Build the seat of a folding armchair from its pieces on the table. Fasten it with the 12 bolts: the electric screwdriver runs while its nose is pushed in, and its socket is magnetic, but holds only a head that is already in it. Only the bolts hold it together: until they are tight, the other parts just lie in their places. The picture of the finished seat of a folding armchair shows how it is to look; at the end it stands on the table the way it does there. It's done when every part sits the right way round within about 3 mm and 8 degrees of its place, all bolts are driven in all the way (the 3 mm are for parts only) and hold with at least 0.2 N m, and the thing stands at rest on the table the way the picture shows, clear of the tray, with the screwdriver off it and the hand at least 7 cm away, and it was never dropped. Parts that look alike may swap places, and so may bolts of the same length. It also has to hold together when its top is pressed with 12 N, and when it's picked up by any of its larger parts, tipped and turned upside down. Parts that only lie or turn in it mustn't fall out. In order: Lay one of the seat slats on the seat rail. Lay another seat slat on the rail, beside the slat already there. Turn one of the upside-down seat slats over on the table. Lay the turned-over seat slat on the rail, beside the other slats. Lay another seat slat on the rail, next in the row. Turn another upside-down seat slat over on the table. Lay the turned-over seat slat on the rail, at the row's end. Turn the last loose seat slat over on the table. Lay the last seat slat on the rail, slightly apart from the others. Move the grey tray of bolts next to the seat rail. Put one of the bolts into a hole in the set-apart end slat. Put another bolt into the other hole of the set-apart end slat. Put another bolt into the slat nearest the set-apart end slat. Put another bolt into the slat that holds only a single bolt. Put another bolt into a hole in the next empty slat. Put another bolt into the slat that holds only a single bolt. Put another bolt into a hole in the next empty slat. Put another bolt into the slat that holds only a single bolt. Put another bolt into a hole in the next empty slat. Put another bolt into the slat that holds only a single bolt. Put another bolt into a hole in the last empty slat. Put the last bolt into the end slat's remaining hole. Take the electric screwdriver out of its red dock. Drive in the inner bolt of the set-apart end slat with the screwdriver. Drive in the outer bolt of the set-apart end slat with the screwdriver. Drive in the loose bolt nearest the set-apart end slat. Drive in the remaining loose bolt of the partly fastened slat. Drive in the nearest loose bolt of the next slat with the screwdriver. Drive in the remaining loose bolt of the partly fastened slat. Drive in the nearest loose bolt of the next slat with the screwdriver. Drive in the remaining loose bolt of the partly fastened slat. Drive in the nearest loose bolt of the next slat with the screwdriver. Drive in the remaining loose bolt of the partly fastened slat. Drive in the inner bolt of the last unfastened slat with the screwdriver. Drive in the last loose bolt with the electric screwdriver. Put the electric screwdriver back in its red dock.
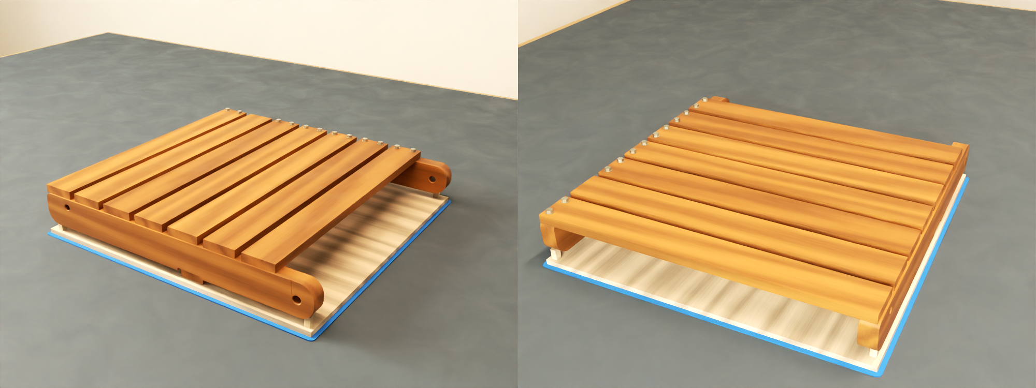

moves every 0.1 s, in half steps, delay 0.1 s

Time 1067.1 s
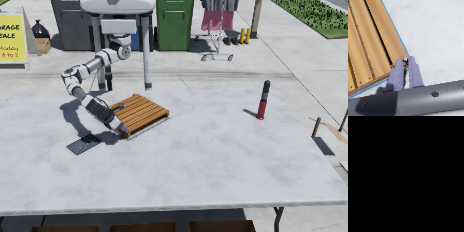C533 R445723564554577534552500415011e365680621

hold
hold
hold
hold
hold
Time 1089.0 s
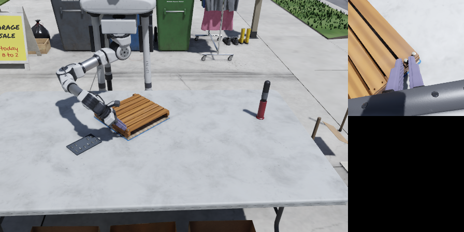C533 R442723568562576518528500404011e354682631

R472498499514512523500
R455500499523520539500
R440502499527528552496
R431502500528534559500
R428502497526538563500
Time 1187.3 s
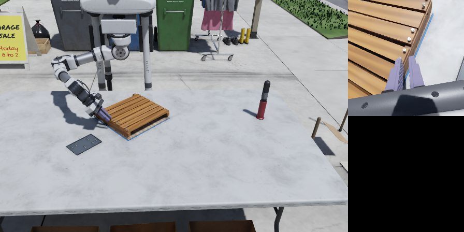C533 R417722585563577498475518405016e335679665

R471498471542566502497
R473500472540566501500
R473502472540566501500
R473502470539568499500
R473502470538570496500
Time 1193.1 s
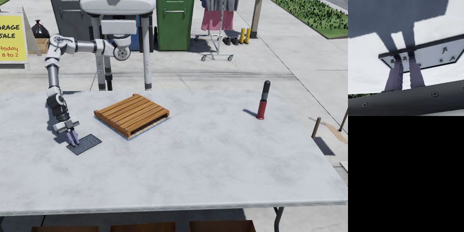C533 R382736548542582460569500572010e343645649

hold
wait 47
R501498503499498502500
R503490503498490506500
R508480507496478509500
R514470514491462516500
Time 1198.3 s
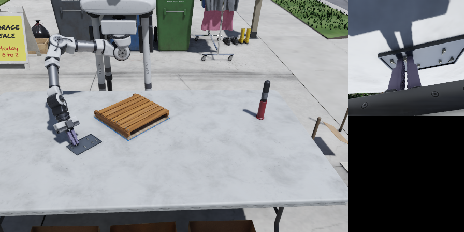C533 R383734549541582461565503576006e343643650

R518464520485446520500
R521466523482434523500
R523474524481428525500
R520482525480426522500
R520486525481424520500
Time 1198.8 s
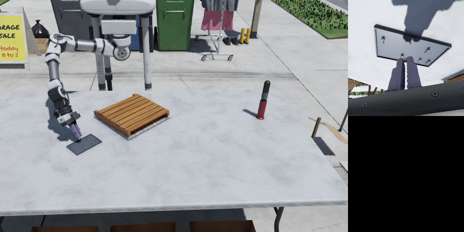C533 R387727554543586471520522595006e342642652

R521490528480424518500
R524492527479422515500
R520492525480422513500
R520492525480422511500
R522492526479422509500
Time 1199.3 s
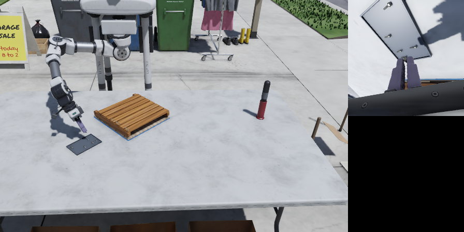C533 R392724561544589486449538578006e341647652

R522492526479422504500
R521492528480422503500
R521494528478422500500
R521494528477422497500
R522494526478422495500
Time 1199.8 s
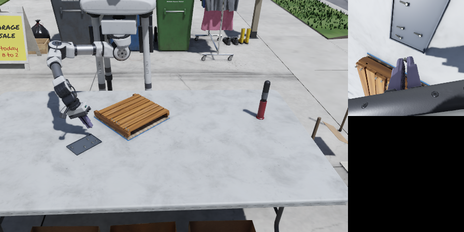C533 R399722569545589502411545508006e340655651

R522496526479422494500
R522498526478422491500
R522498526479422487500
R522496526478422485500
R523496529477424482500
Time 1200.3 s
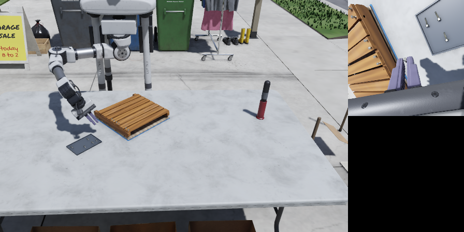C533 R405720576545587517435546439006e341663648

R522498531478424480500
R521498528479426478500
R520500525479426477500
R521500523478426474500
R520500525478428469500
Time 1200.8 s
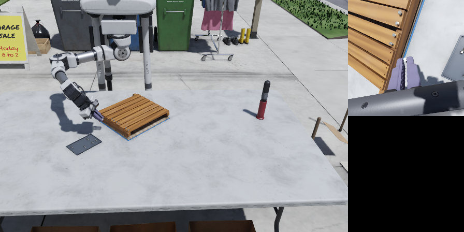C533 R410720583546584530493537407006e342670646

R519502527479428468500
R521502528479432468500
R520502525480438468500
R516502519483448472500e510522491
R510502513489464480500e505496493
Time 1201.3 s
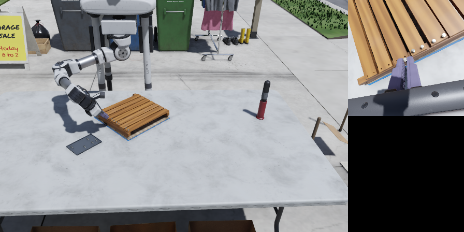C533 R415720590545577544562508422006e345682643

R505504509494480489500e500482496
hold
hold
R501498498500500500500
hold
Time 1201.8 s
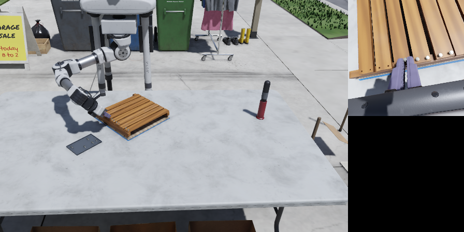C533 R416721592545576547572500431006e345679642

R500500500
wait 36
R500502500
R500504500
R500506500
R501506498
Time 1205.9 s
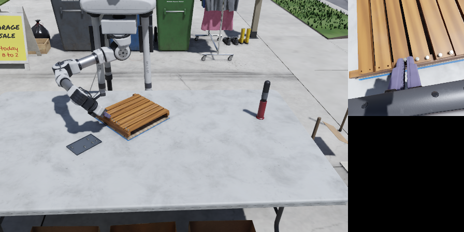C533 R417721592545576547573500431006e345680642

R501506498
R502506501
R502506501
hold
hold
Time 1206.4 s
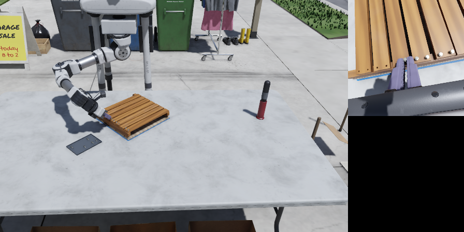C533 R417723591545576547572500431006e346680642

R500500500
hold
hold
hold
R500500500500500500514
R500500500500500500505
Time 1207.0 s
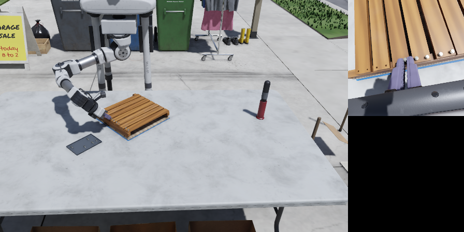C533 R417723591545576547573500431006e346680642

hold
hold
hold
hold
hold
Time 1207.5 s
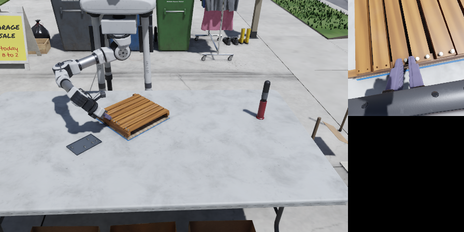C533 R417723591545576547573500431011e346680642

hold
hold
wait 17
R497500497502508505500
R492498493506518511503
R486496486511534520500
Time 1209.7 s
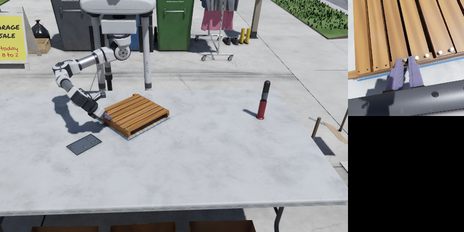C533 R416723591545577546568504427011e345679642

R483496478515552528500
R479498472520564532500
R477498471521570534500
R476500469521572532496
R476500469522574531500
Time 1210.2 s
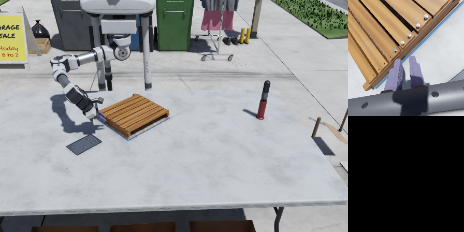C533 R411722584545582535520529406014e343672644

R475500471521576528500
R475500471520576525506
R475500471521578522500e495458511
R476500469522578520500
R478502469521578517500
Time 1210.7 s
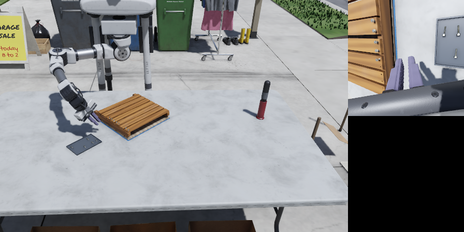C533 R405722576545587521448544427010e342661646

R478500469520578515500
R477502471521580513500
R475502472522582509500
R475502472521580506500
R475504471520580504500
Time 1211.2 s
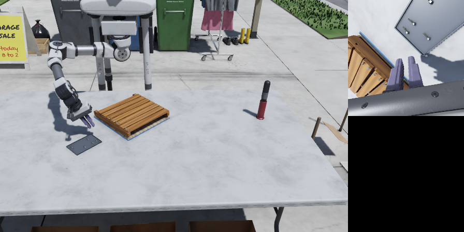C533 R398723568544590505411544492010e342652648

R478504469519580501500
R478504469520582499500
R475506471521582496500
R473506470520580493500
R473504470519580490500
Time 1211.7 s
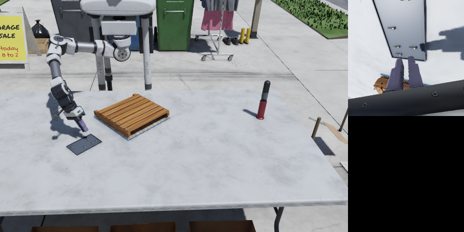C533 R391724559543590488438539568010e343644650

R473502470520580489500
R475504471519580486500
R477506471518578483500
R477508471517578479500
R477510471518578477500
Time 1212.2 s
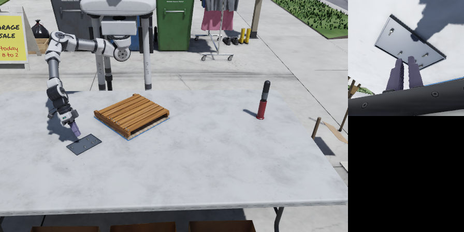C533 R385726551541587472507527596010e345639649

R477514471519578475500
R475516471518576473500
R476520473515568474500
R481522477512556477500
R489520485507538483500
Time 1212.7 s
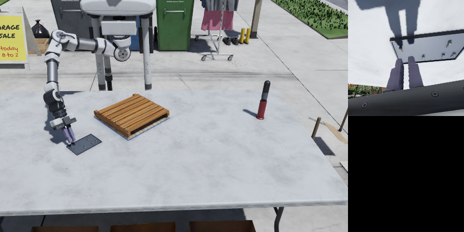C533 R379730544539583459568504573010e347637646

R497516492504520491500
R499510497502508496500
hold
hold
hold
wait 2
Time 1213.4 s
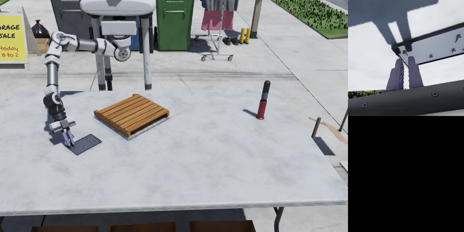C533 R378733543538582457575500566010e347639646

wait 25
R500502500500496500500
R502508501500490500500
R501512503500490500500
R501510503
R501506503
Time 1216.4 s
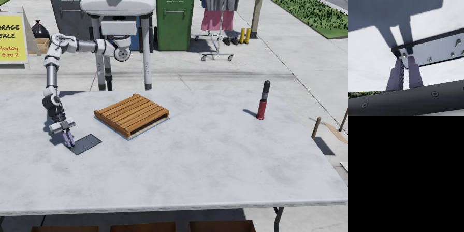C533 R378734543541582459571500570010e346641645

R502504505
hold
R499504502
R500506500
R500506500
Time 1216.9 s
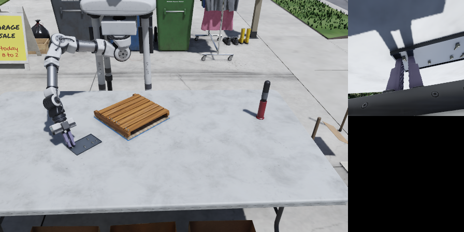C533 R378735544540582459571500570010e346642646

R501504498
R500502500500500500490
hold
hold
hold
hold
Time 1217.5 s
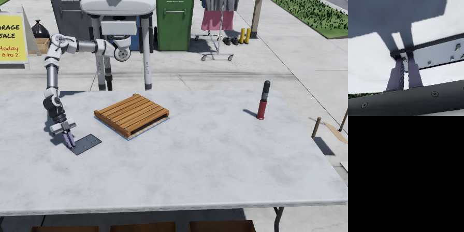C533 R379736544541582459571500570006e346642646

hold
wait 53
R503496503498496504500
R504486506496490505500
R510470513489476511500
R514460523483458515500
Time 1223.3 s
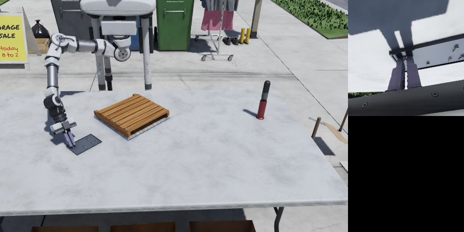C533 R379734545540582459567504574006e345640647

R520460532478444521500
R522468535473436524500
R528476537471432525500
R528480537469430524500
R527482539469430522500
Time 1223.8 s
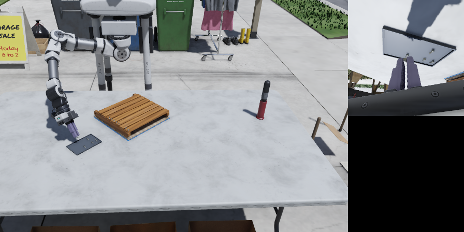C533 R385725554545582464515533593006e341640657

R527484541468430521500
R527486539466430521500
R527490539466430521500
R527494539466432521500
R527496539465432518500
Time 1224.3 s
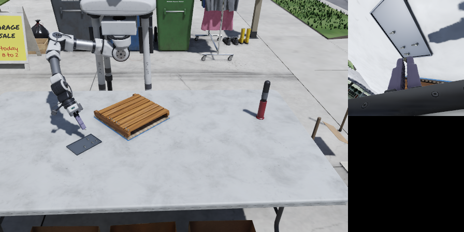C533 R392721565550581469450556566006e336647665

R529494540463430517500
R530494542463430517500
R531496541463432517500
R528496537462432515500
R526496537460432514500
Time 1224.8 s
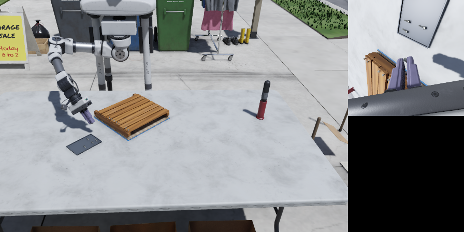C533 R400720575555580475418557501006e333656672

R525498538460432514500
R527498541458432513500
R525500540459434511500
R525500538457434511500
R527502539457434511500
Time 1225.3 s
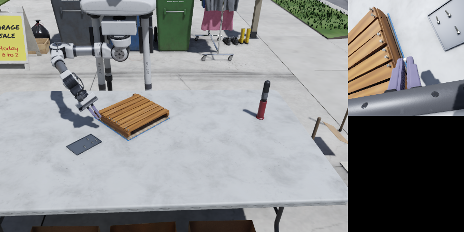C533 R407719586559578480433534434006e331668679

R525504538459438509500
R521506534463444507500
R517504526472456504500
R512504518481472503500
R505504509490486503500
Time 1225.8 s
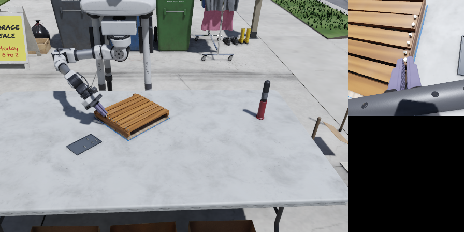C533 R412720594563576484471504404006e331676682

hold
hold
hold
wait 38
R502502501
R503504499
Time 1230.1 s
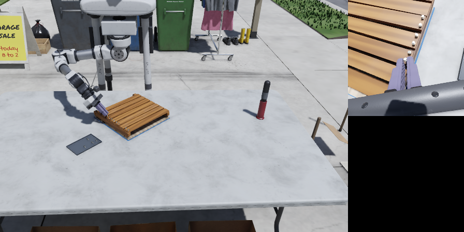C533 R413721595563576485477500403006e331677683

R501506498
R501506498
R500506500
R498506499
R497506501
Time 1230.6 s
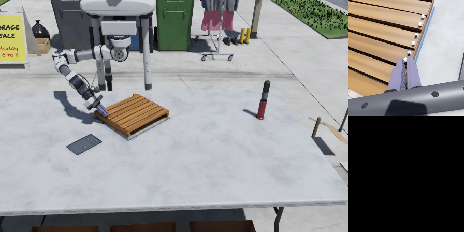C533 R413722595563576485477500403006e332678682

hold
hold
hold
hold
hold
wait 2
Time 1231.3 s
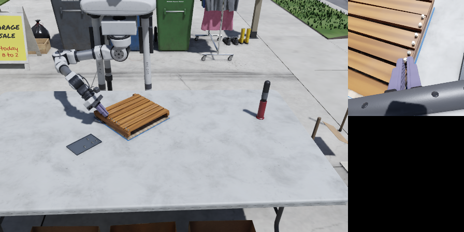C533 R413722595564576485477500403006e332678683

hold
hold
hold
hold
hold
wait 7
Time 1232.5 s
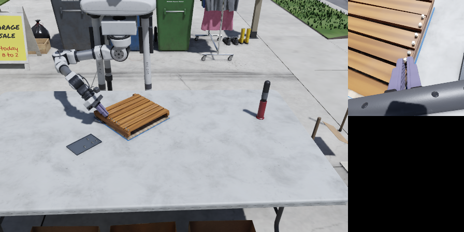C533 R413722595564576485477500403006e332678683

hold
hold
hold
hold
hold
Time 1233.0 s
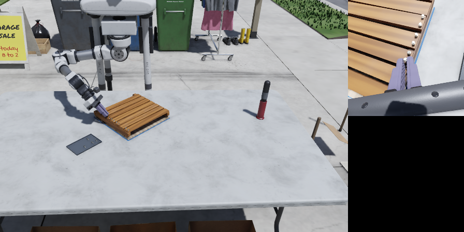C533 R413722595564576485477500403006e332678683

hold
hold
hold
hold
hold
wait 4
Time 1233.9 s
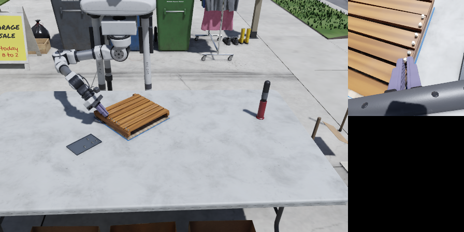C533 R413722595564576485477500403006e332678683

hold
hold
R497504501
R497502503
hold
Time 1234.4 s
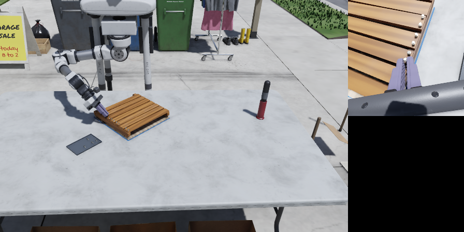C533 R413722595563576485477500403006e332678683

hold
hold
R498502499
R498504499
R499506497
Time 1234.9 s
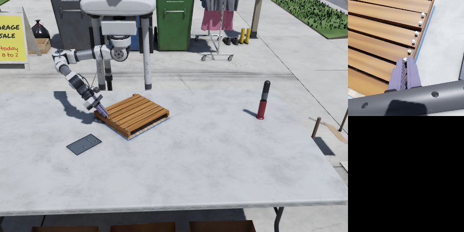C533 R413722596563576485477500403006e332678683

hold
hold
R498500499
hold
R498500499498500499515
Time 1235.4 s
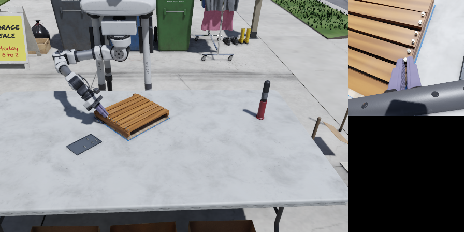C533 R413723595563576485477500403006e332678683

R498500499498500499505
hold
hold
hold
hold
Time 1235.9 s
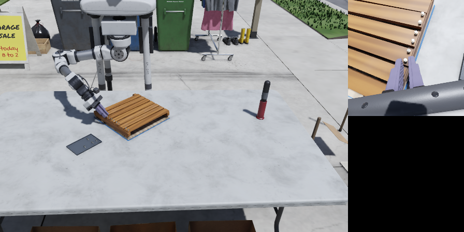C533 R413723595563576485477500403011e332679683

hold
hold
hold
hold
hold
hold
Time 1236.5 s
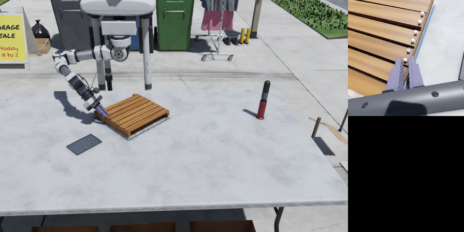C533 R413723595563576485477500403011e332678683

hold
hold
hold
hold
hold
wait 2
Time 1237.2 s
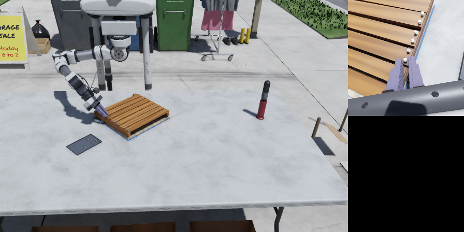C533 R413723595563576485477500403011e332678683

hold
hold
hold
hold
hold
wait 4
